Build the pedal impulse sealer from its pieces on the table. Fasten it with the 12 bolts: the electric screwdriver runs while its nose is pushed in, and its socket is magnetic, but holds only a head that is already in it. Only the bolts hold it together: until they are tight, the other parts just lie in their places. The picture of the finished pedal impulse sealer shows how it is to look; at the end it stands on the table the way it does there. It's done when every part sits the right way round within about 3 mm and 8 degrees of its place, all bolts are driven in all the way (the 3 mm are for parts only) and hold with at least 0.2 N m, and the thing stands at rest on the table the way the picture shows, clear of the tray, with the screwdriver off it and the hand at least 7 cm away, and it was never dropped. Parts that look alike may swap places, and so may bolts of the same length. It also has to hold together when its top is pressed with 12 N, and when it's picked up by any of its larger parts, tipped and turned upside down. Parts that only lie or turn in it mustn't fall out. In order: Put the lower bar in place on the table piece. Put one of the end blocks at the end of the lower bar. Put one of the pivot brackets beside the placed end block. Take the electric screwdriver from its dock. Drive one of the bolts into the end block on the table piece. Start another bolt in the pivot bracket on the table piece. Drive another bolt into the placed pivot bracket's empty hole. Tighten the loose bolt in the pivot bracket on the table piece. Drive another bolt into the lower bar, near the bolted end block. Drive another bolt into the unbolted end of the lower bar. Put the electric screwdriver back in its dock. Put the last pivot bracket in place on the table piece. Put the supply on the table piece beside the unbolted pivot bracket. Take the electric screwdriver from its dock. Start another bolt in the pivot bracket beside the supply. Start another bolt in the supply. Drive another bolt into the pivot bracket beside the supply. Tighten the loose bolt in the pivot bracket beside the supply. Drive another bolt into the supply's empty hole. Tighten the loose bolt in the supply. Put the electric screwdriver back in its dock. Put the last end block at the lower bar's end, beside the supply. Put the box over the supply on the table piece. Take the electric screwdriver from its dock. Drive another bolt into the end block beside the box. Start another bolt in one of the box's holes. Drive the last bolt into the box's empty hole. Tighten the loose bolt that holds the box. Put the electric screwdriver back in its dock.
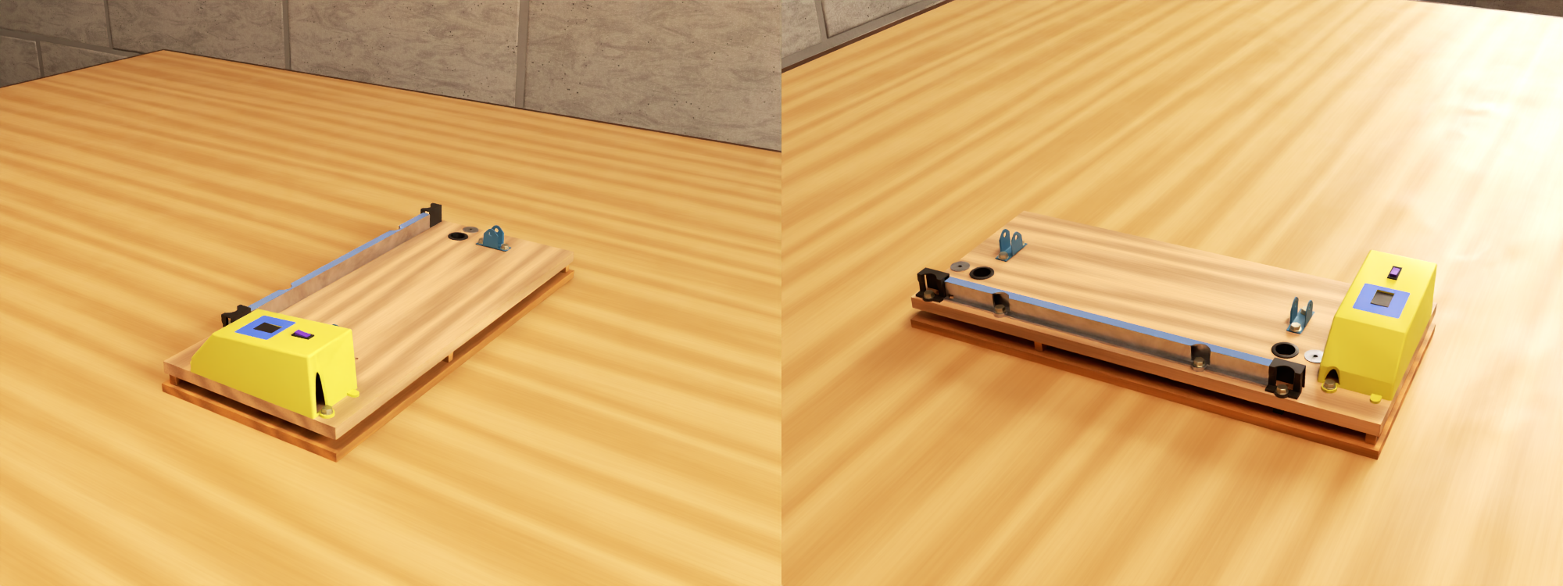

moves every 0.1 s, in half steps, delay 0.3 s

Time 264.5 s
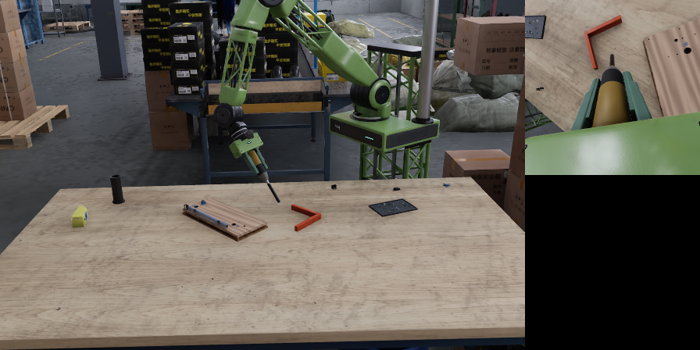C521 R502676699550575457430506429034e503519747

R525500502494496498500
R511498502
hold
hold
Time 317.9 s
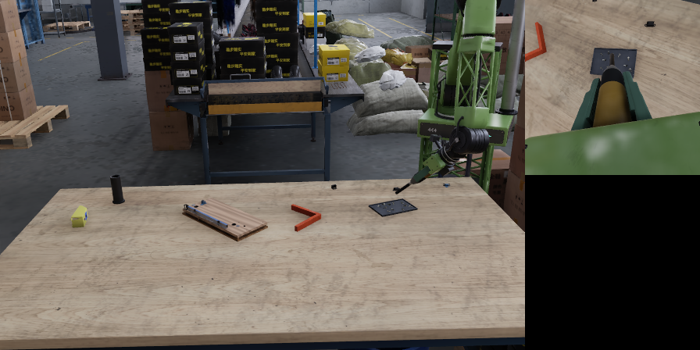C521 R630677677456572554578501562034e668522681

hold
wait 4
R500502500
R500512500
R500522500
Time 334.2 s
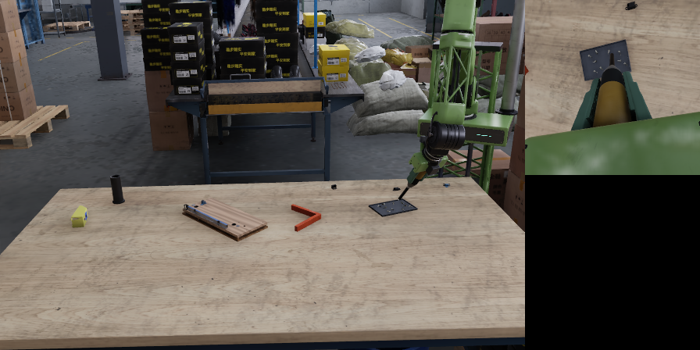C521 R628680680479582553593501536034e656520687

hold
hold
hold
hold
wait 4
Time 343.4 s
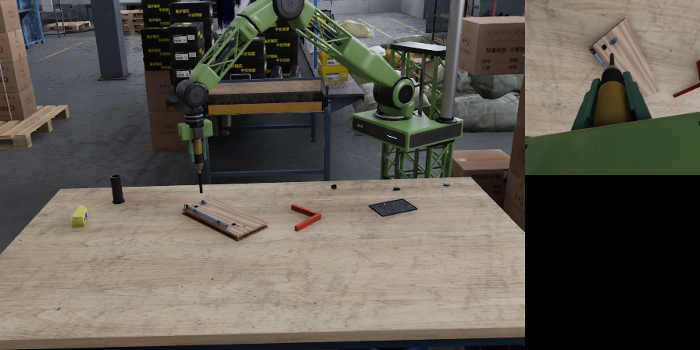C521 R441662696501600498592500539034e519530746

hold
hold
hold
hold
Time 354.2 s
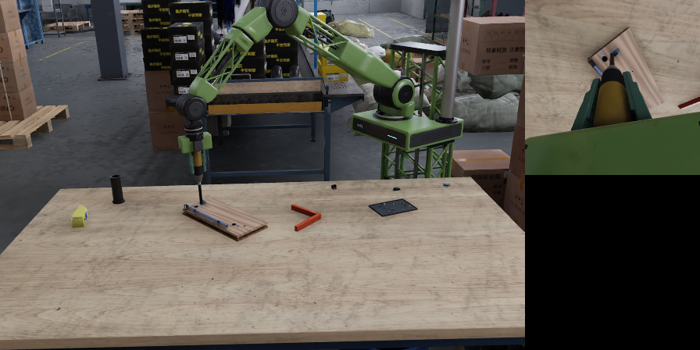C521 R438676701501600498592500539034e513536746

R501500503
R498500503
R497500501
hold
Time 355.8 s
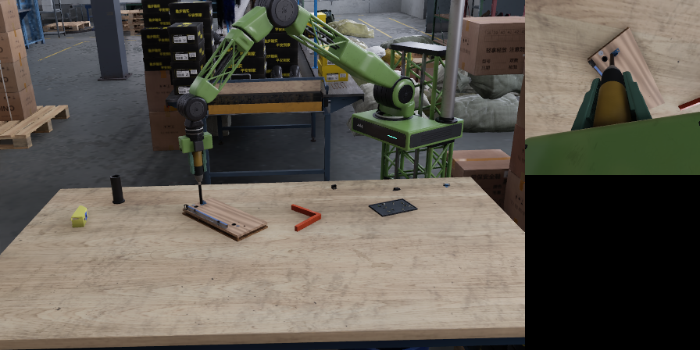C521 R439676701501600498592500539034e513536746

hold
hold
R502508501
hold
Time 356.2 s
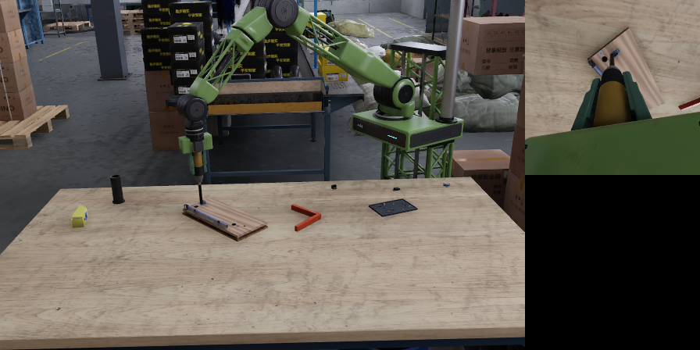C521 R439676701501600498592500539034e513537746

R500506500
hold
hold
hold
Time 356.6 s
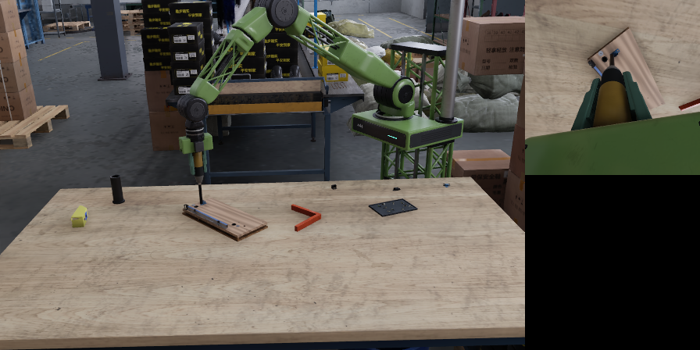C521 R439676701501600498592500539034e513536746

hold
hold
R500504500
R500500500
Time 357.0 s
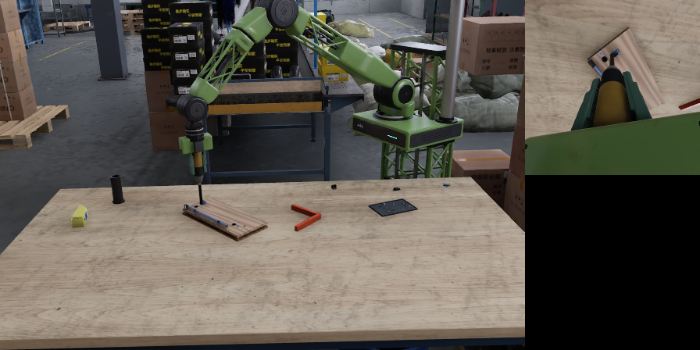C521 R439676701501600498592500539034e513537746

R500498500
hold
R500500500
hold
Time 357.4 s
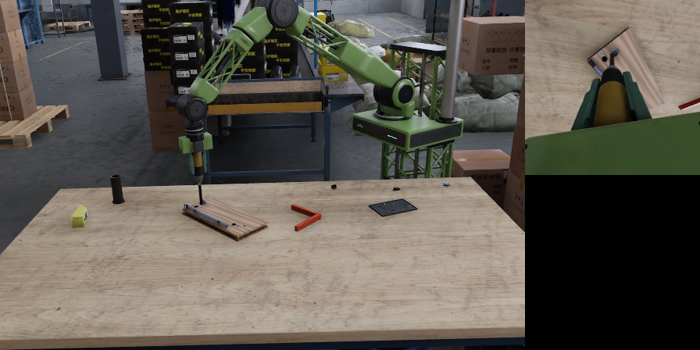C521 R439676701501600498592500539034e513536746

hold
hold
hold
hold
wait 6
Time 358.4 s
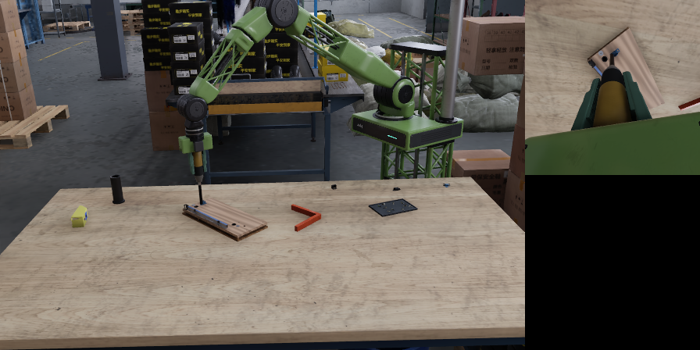C521 R439676701501600498592500539034e513536746

hold
hold
hold
hold
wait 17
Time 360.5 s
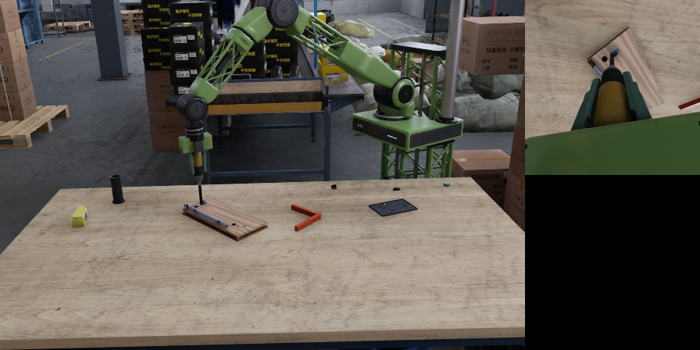C521 R439676701501600498592500539034e513536746

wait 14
R498500499
R498498496502500497500
R495498494506500495500
R493500493507500493500
R490500490508500491500
R488500489510500490500
R487500487510500490500
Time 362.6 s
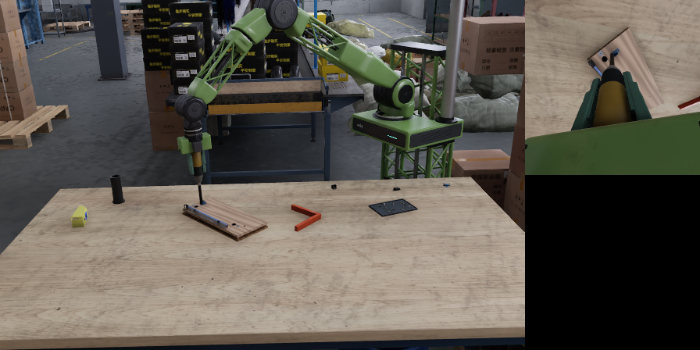C521 R437676700505600501592495539034e512540745

R486500488510500490500
R488502489508500491500
R490502490508500491500
R490500490507500493500
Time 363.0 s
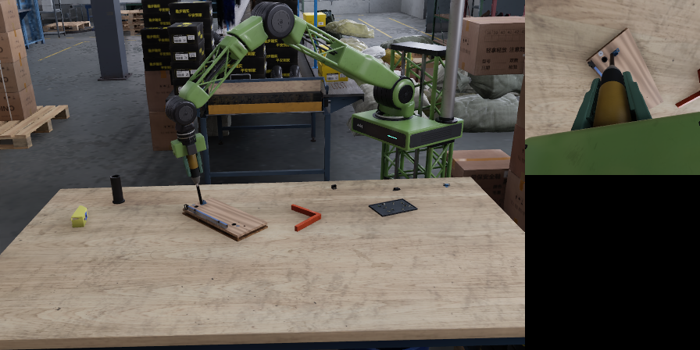C521 R435676698513599510591484538034e508548741

R491500492507500490500
R491502492506500492500
R491504492507500493500
R491502492507500493500
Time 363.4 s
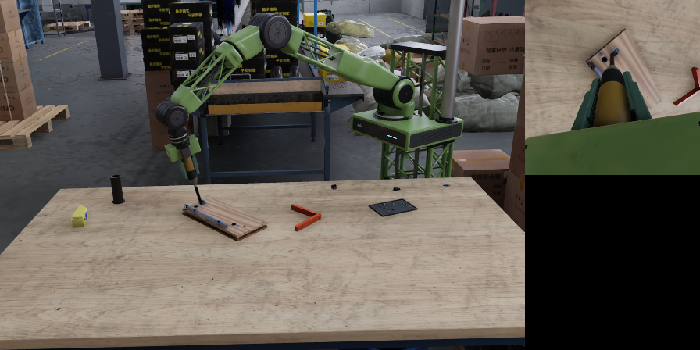C521 R433677696521596516590475536034e505557737

R491504492506500495500
R493500493503500495500
R495496494505500493500
R493494495
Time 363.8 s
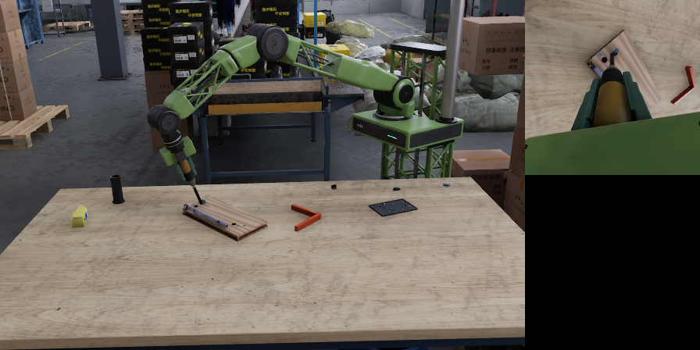C521 R431678694526594521588468535034e502566735

R495494497502500497500
R497490498500500500500
R498486496499500502500
R503474502
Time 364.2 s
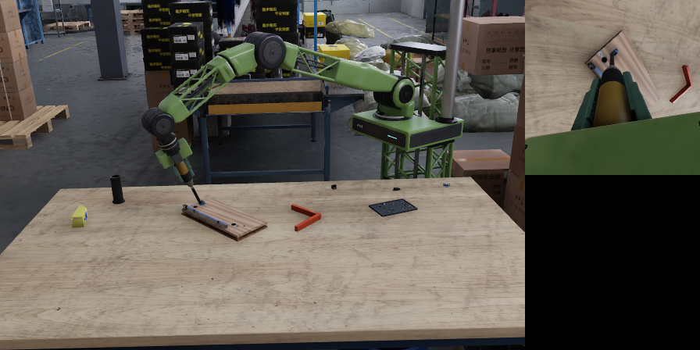C521 R430677693529593524587464534034e501571733

R510470510501498503500
R527474528500490507500
R543480544501480513500
R547486549502474516500
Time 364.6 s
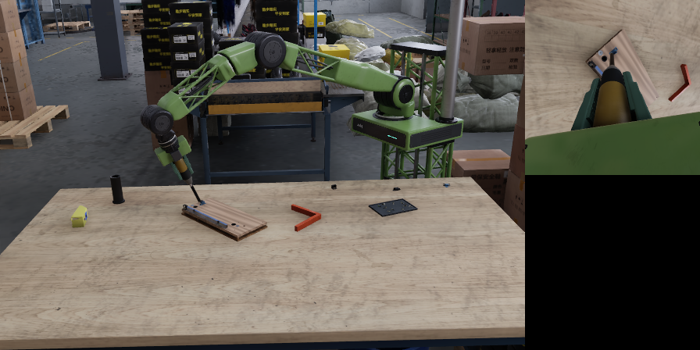C521 R430673693528593523587465534034e502566734

R541494543502472518500
R540498541504470519500
R541496543504470519500
R542498541502470518500
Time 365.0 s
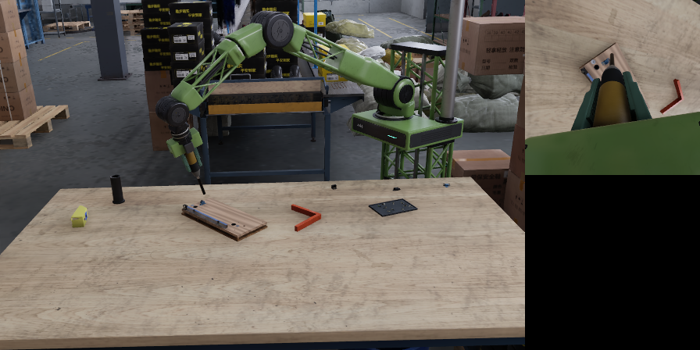C521 R439671704512595528583475550034e512545738

R542498541502470518500
R543500539504470519500
R546502539504470519500
R546504536502470518500
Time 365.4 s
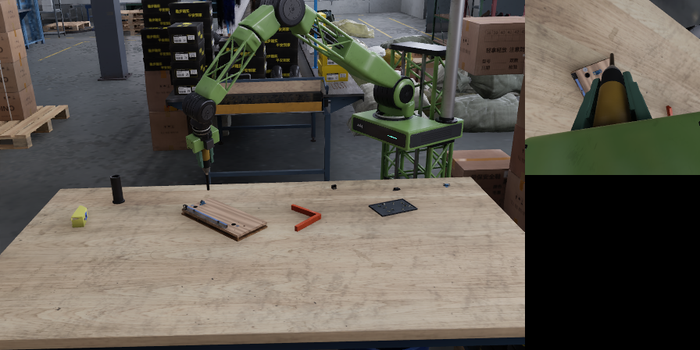C521 R447671712494595529574484566034e522529740

R543504536502470518500
R539504531503474517500
R535504526503478514500
R530504523504480512500
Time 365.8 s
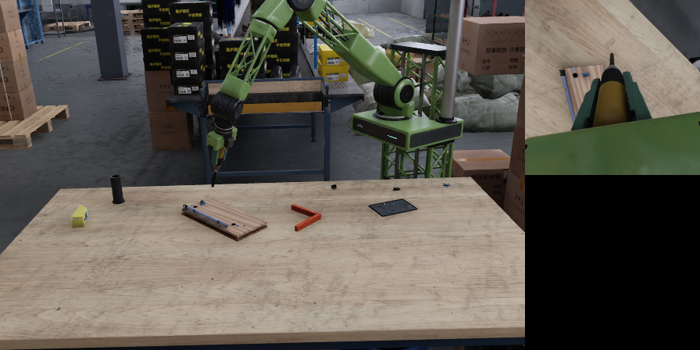C521 R457672720473592527558493581034e531519743

R529504522502480511500
R528504519502482511500
R527504521502482511500
R526504518502482511500
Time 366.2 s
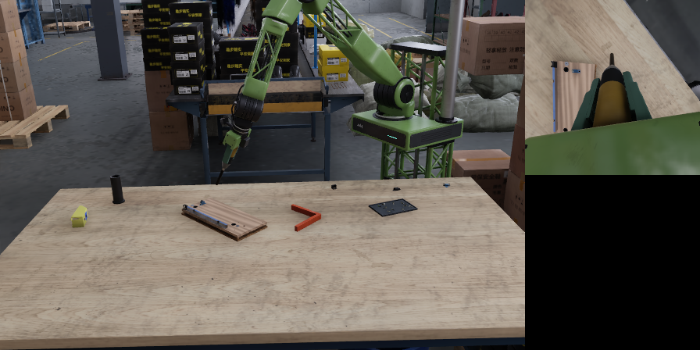C521 R464673726459588522543497590034e535514744

R525504520502482511500
R527504521502482511500
R529502522501482513500
R530502523501480513500
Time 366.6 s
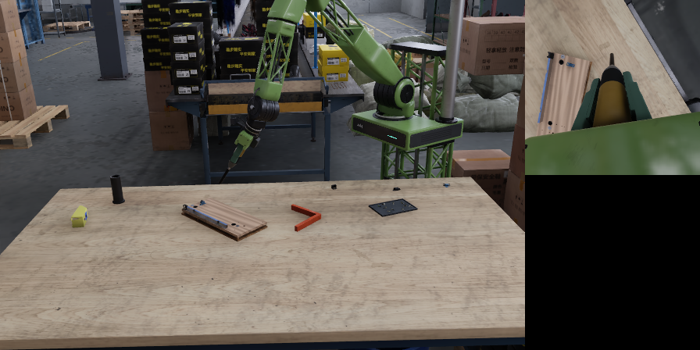C521 R470675731449584517530499595034e536513744

R534504525503476514500
R539506529502476516500
R541506528501480513500
R540506527500484510500
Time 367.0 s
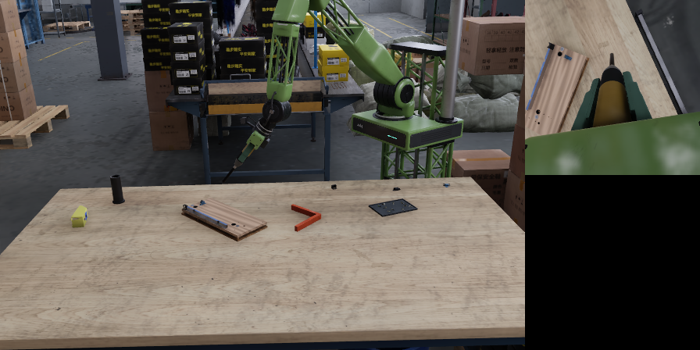C521 R477676736439579509515501599034e536512745

R532504524501488506500
R520502516501492503500
R510502510501498503500
hold
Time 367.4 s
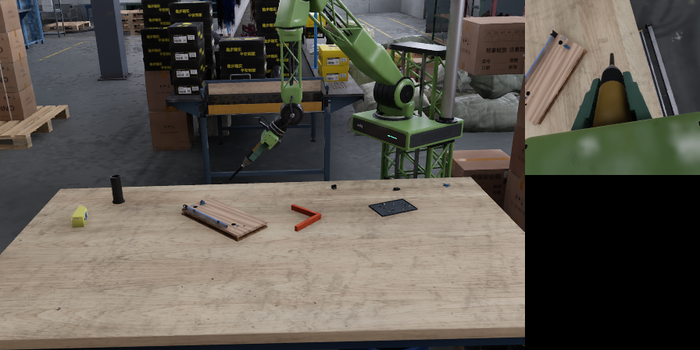C521 R486677742432573499500501600034e534514745

hold
hold
hold
hold
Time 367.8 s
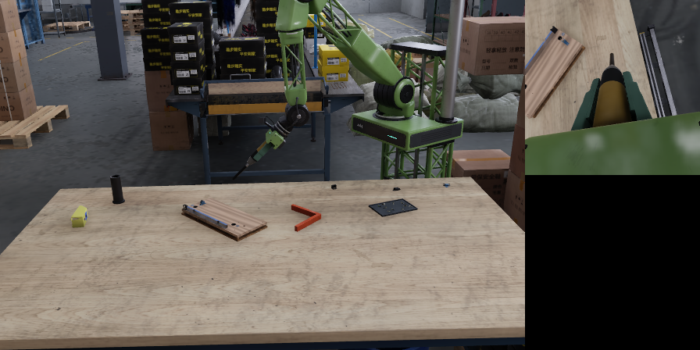C521 R487678743431572498499501600034e533515745

B499501500
B495503502
B487507505
B479512508
B473517510
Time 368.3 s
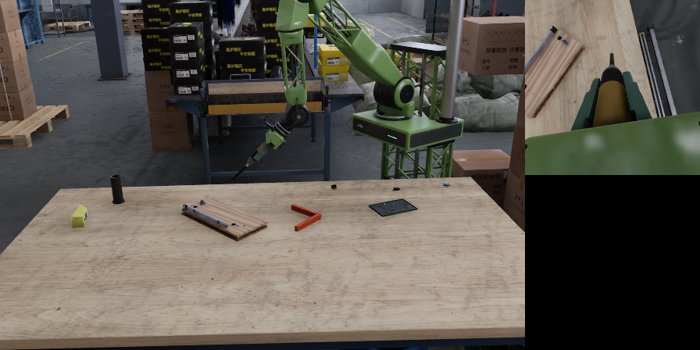C521 R489678742431572498498501600034e534515745

B467521513
R501498498 B460524515
B455527517
B451531518
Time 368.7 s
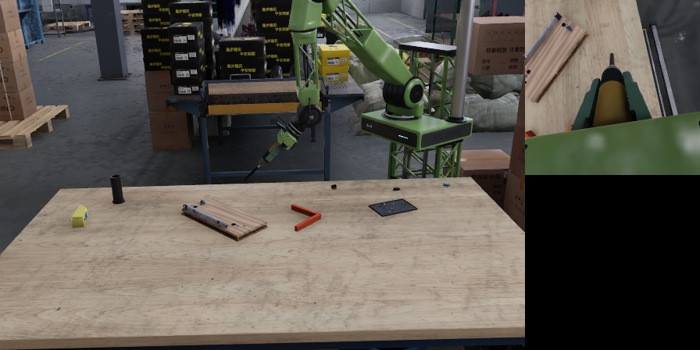C521 R504678737431572496495501600034e550515741

B449535520
B446537521
B444538522
B445541522
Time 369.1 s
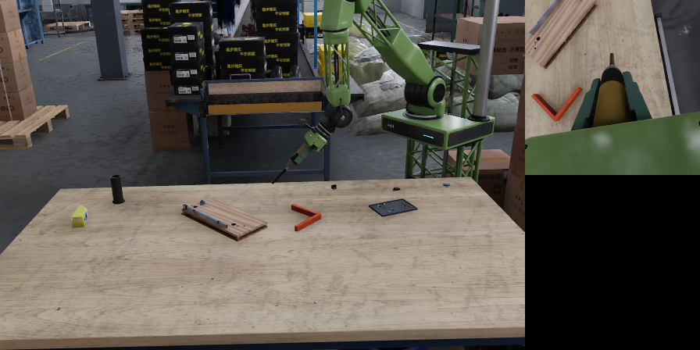C521 R535678728431572492490501599034e580515734

R501498498500498500500 B446542522
B447542522
B449541521
B452540520
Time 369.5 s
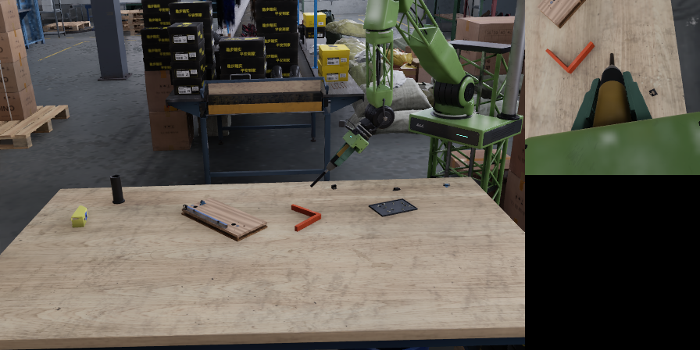C521 R572678717432572487483501598034e617515726

B457538518
B461535517
B466531515
B471527513
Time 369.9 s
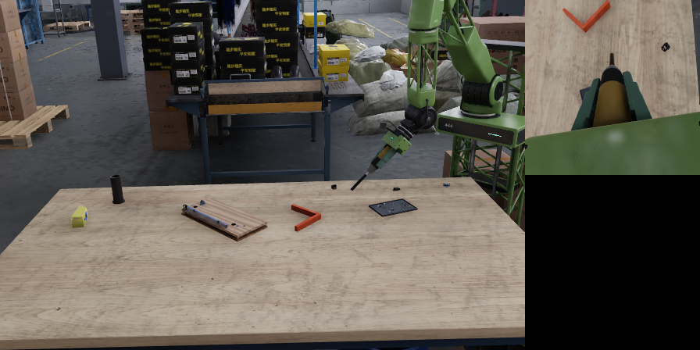C521 R607677708433572483476501597034e650515720

B477522510
B484517507
B490511505
B495505503
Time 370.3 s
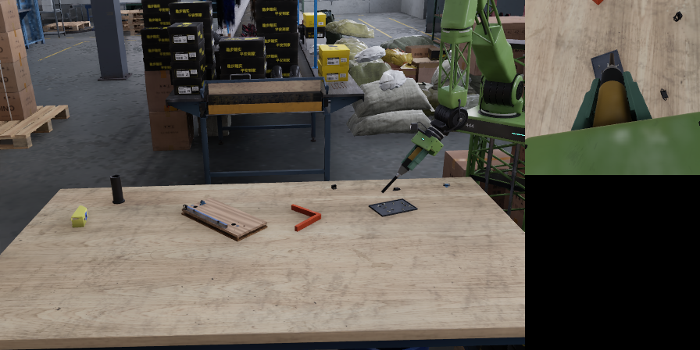C521 R631677702434572480472501596034e673515716

hold
hold
hold
hold
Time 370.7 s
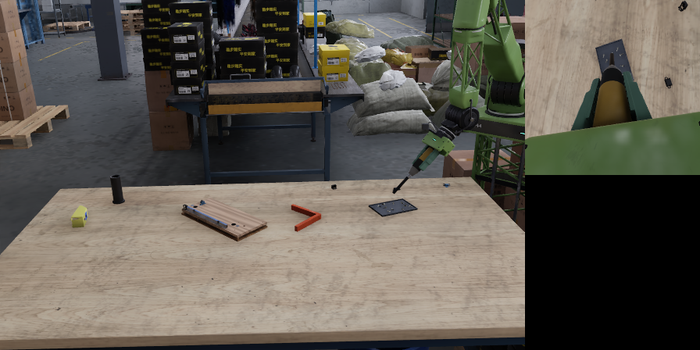C521 R635678700434572480471501596034e678515715

hold
hold
hold
hold
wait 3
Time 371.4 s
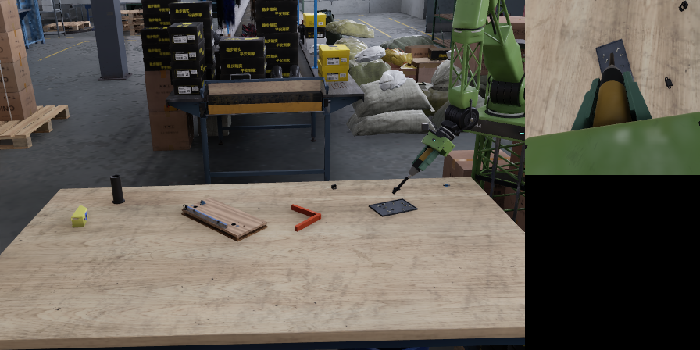C521 R635677700434572480471501596034e678515715

R503504499
R504514498
R504524498
R504530498
R504530498
R502526497
R501516498
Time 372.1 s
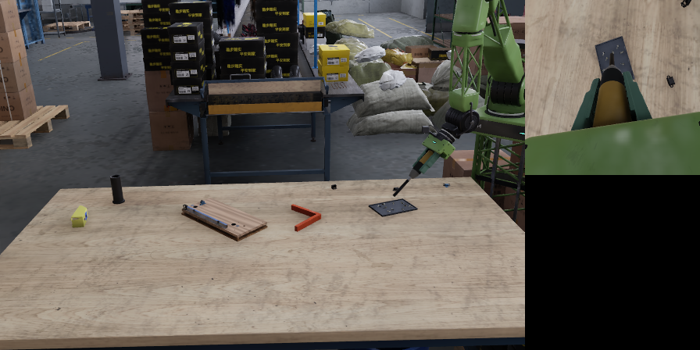C521 R635682700434572480471501596034e676520711

hold
hold
hold
hold
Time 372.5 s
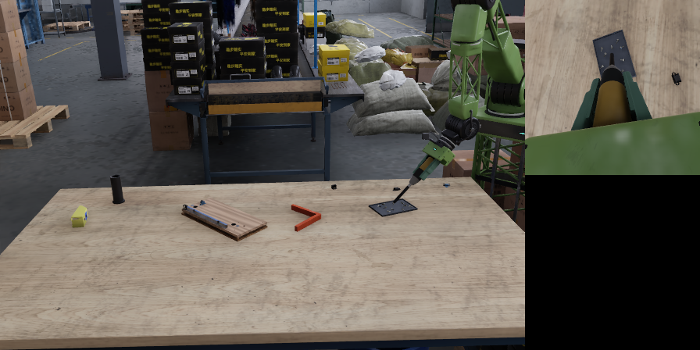C521 R636687699434572480471501596034e674524708

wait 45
R499498502
R493500500
R487502498500498500500
R482502498
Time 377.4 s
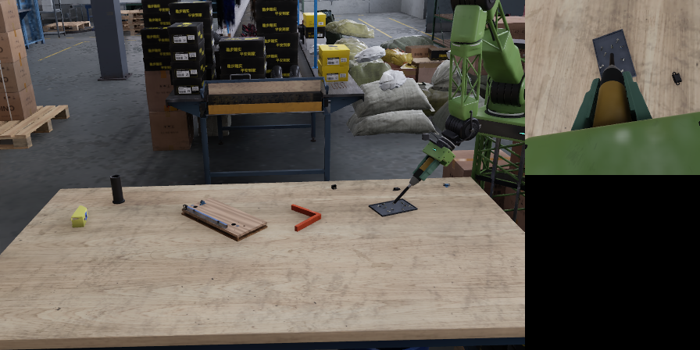C521 R635687700434572480471501596034e674524708

R479502498
R479500498
R482502498
R488502499
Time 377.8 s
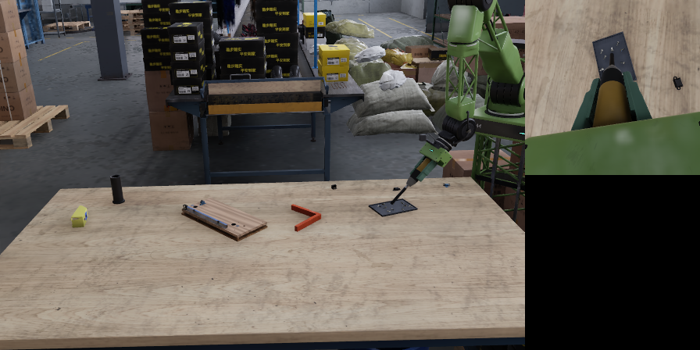C521 R632687699434572479471501596034e671525710

R491504499
R493504500
R494506498
R496506499
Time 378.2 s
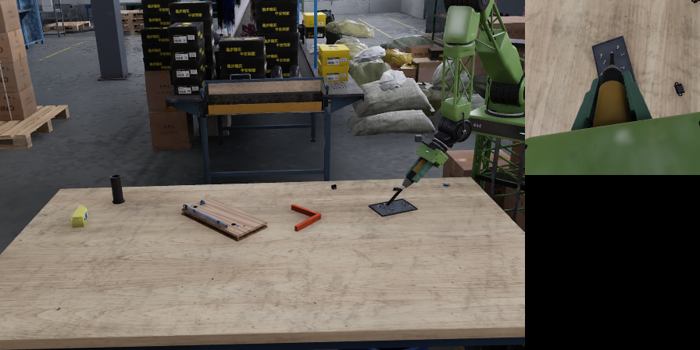C521 R629688699434572479471501596034e669526710

R496504499
R496504499
R497504498
R498504499
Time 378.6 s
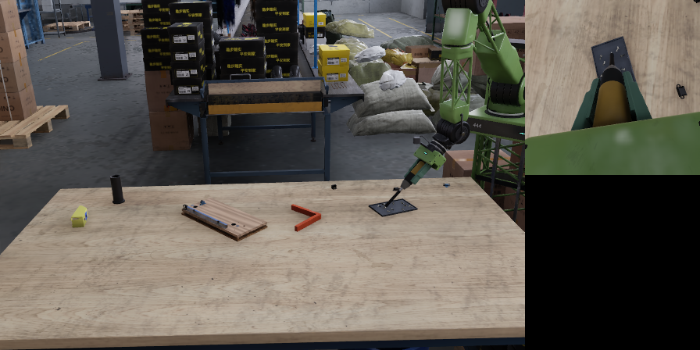C521 R627690698434572479471501596034e668527710

R497504501
hold
hold
hold
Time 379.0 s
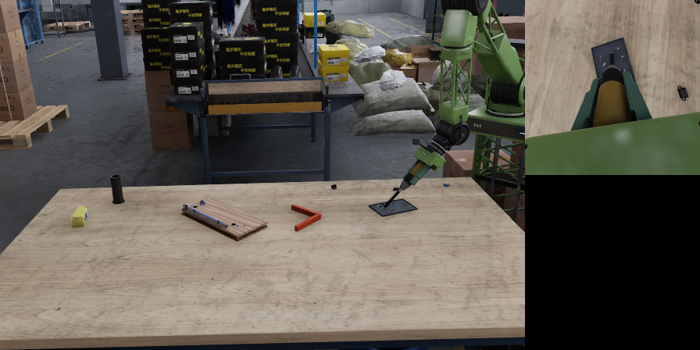C521 R626690698433571479470501596034e667528710

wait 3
R498502499
R494502498
R489502498
R486502495
R486502495
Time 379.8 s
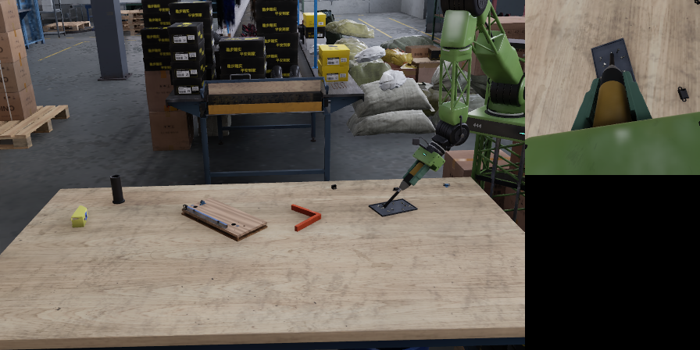C521 R626690698433571479471501596034e667528710

R489504495
R491504496
R488502497
R489502498
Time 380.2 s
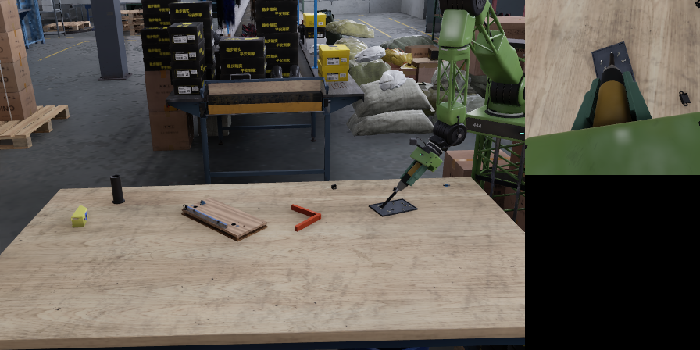C521 R623690697433571479471501596034e666529711

hold
hold
hold
hold
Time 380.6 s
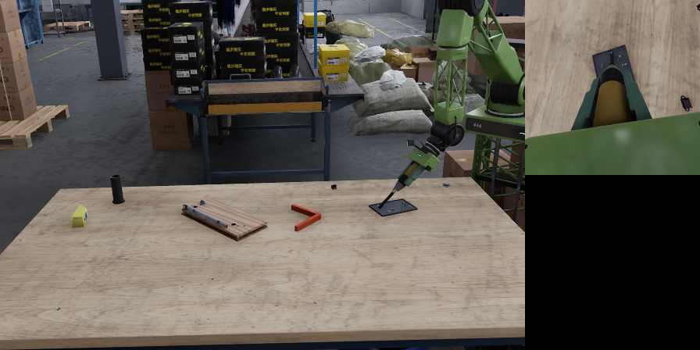C521 R621690696433571479471501596034e665529711

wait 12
R497504501
R497504501495506494500
R498504499480522491500
R499502497469536486500
R499502497464540485500
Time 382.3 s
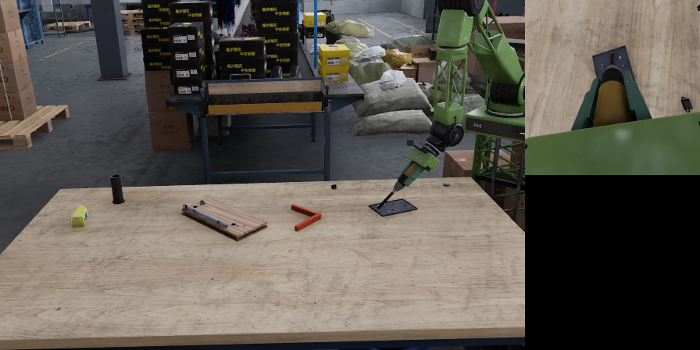C521 R621690696433571478472503596034e665529712

R501502498470532487500
hold
R500504500507494497500
R501504503529470503500
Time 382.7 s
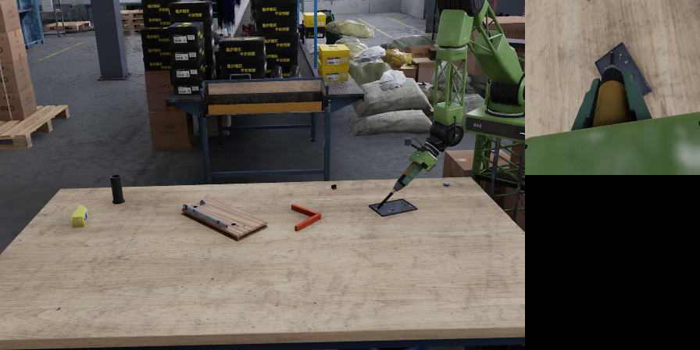C521 R621690696433571478500529596034e665529711

R499502504545454509500
R499502504549448509500
R498502503549446509500
R498502503550446512500
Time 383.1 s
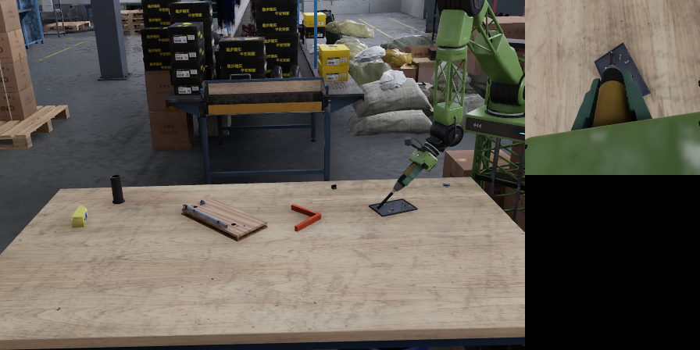C521 R620690696433571479475505597034e665529712

R499502502540458508500
R499502502521480502500
R499504502496504495500
R500504500473530489500
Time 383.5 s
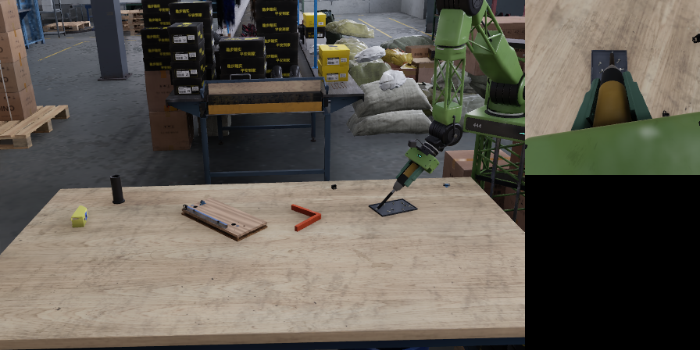C521 R620690697434572478446475581034e664528712

R501504498458548483500
R501504496454554483500
R501504496457548485500
R499504497469534489500
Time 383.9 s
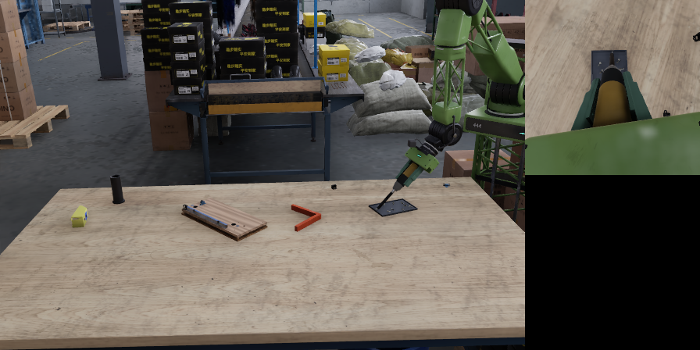C521 R620690697434572478461492592034e664528713

R500504500489512495500
R501506503517482504500
R501508503534464514500
R501508503538462516500
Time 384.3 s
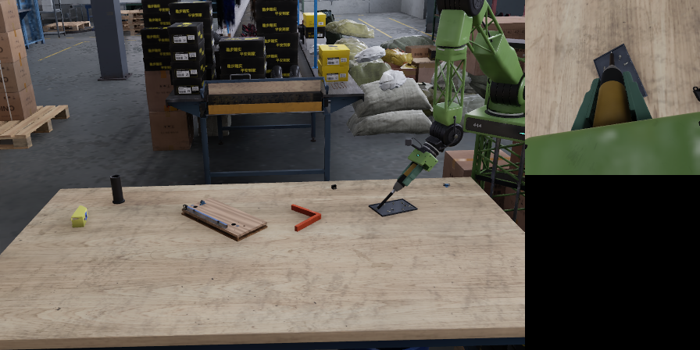C521 R620690696433571478483514598034e664529712

R502508501524478511500
R504510501491506503500
R506512499467528499500
R504512498458534498500
